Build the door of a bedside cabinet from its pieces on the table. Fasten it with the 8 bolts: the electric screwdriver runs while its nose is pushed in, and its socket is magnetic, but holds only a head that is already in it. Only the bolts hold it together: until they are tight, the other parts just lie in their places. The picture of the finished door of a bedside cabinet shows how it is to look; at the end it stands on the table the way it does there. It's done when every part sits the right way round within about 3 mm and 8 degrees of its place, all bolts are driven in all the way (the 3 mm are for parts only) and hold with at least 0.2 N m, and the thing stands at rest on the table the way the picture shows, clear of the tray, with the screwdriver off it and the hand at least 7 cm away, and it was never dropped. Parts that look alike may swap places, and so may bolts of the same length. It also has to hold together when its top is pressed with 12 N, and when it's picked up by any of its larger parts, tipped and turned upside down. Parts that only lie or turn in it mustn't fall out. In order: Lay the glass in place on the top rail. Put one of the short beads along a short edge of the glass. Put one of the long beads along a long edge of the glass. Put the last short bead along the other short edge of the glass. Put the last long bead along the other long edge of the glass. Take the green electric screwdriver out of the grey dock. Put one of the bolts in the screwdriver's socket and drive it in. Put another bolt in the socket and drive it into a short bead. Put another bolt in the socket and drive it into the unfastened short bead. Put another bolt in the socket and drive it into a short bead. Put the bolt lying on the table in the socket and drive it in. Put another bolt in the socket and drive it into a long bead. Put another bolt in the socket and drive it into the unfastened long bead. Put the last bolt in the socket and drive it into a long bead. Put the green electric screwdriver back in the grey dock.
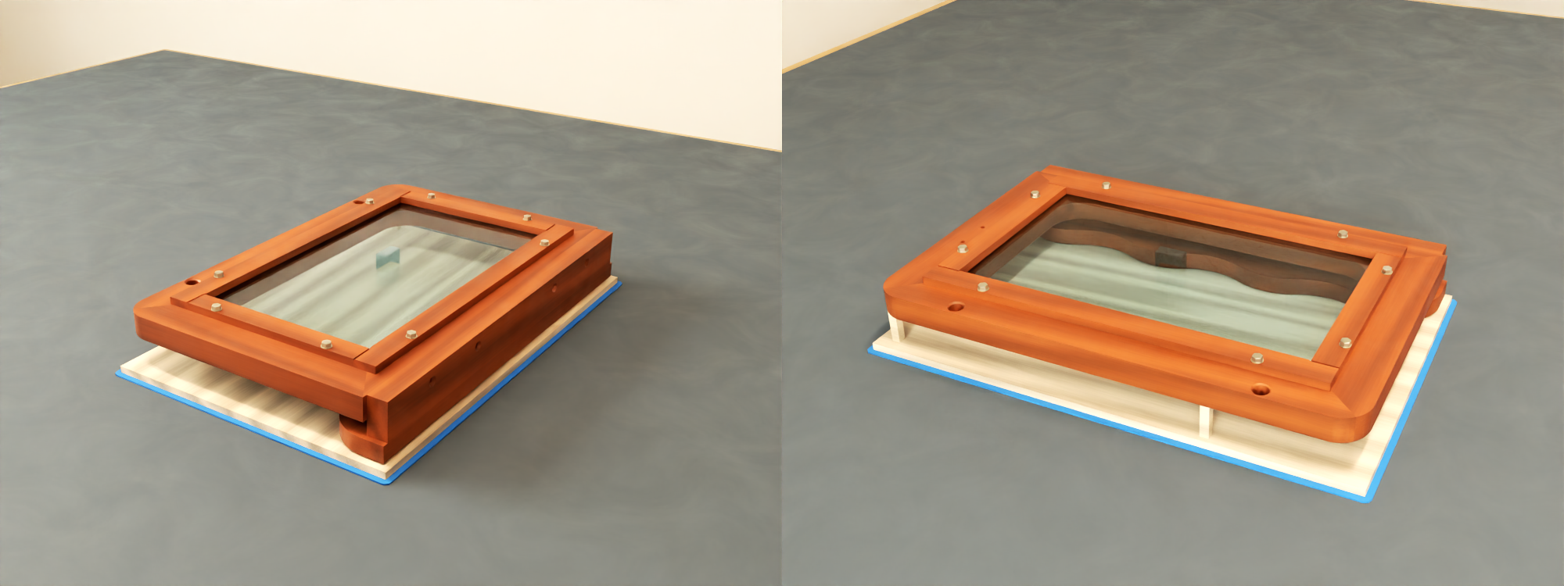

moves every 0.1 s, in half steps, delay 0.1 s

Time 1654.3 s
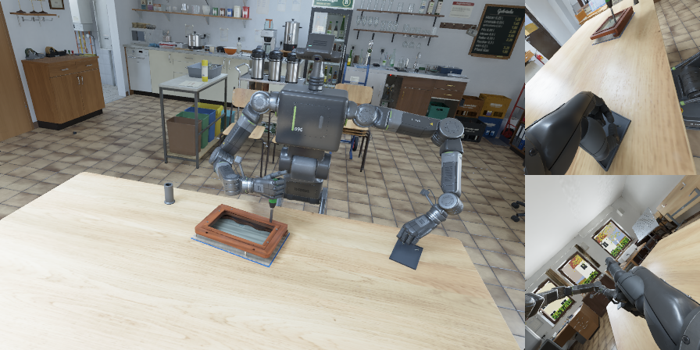C527 R535637515591494540539482410000t566595579i522537566m505533561r489531561l473535568e462654591 L655689498496599516596499528000t518460604i519446606m507457572r490460563l479461557e692593550

L496502504502540500500t500499500i500502500m500500497r500500497l501499498
L494502504502538500500t501497499i501503499m500500497r500500497l500500498
L494504502500534498500t501496499i501503499m500500497r500500497l500500498
L496512502500522498500i501504499m500500497l500500498e491516485
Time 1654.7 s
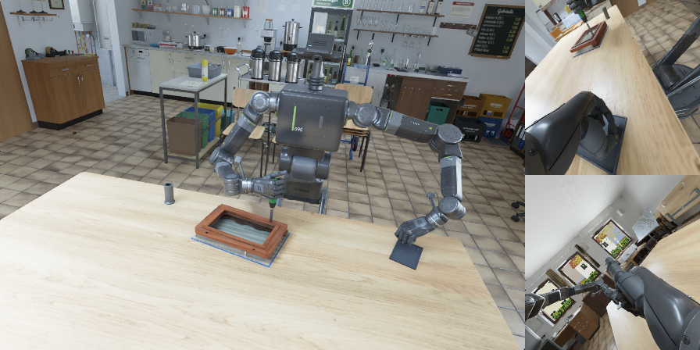C527 R535637515591494540539482410000t566595579i522537566m505533561r489531561l473535568e462654591 L655690499500599516600499502000t518459605i520447606m507457568r490460560l479460554e691598548

L496516500500512500500m500500497r500499497l500500498
L500514498t500496498m500500497l500499498
R498508498 L498510500500502500500t500495498i500504498m500499498
L500504500m500499498r499499499l500499499
